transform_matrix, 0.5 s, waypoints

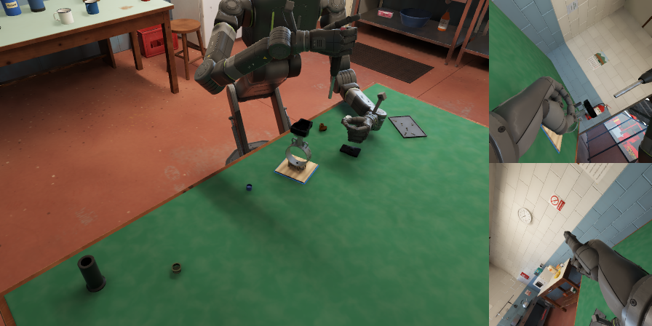R 554 1 458, -16 98 8, 98 15 12, 0, tips 65 95 80, 22 45 74, 5 41 70, -12 39 70, -29 48 74. L 583 5 142, -13 -97 22, -99 12 -7, 0, tips 18 -40 106, 19 -53 108, 7 -44 68, -10 -41 61, -22 -40 55. Base. Camera 1455 -642 835, -73 24 -64, 32 95 0
right matrix: -0.102 0.982 -0.158 0.554 -0.098 0.148 0.984 0.001 0.990 0.116 0.081 0.458; gripper: 0.000; thumb: 0.065 0.095 0.080; index: 0.022 0.045 0.074; middle: 0.005 0.041 0.070; ring: -0.012 0.039 0.070; little: -0.029 0.048 0.074
left matrix: -0.041 -0.991 -0.129 0.583 0.224 0.117 -0.968 0.005 0.974 -0.069 0.217 0.142; gripper: 0.000; thumb: 0.018 -0.040 0.106; index: 0.019 -0.053 0.108; middle: 0.007 -0.044 0.068; ring: -0.010 -0.041 0.061; little: -0.022 -0.040 0.055
base: 0.000 0.000 0.000

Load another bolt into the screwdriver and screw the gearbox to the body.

right matrix: -0.104 0.982 -0.158 0.554 -0.092 0.149 0.985 0.001 0.990 0.117 0.075 0.459; thumb: 0.064 0.096 0.080; index: 0.022 0.045 0.071; middle: 0.005 0.042 0.067; ring: -0.012 0.041 0.068
left matrix: -0.022 -0.995 -0.100 0.592 0.290 0.090 -0.953 -0.023 0.957 -0.050 0.286 0.150; thumb: 0.018 -0.042 0.105; index: 0.019 -0.051 0.107; middle: 0.007 -0.044 0.067; little: -0.021 -0.040 0.054
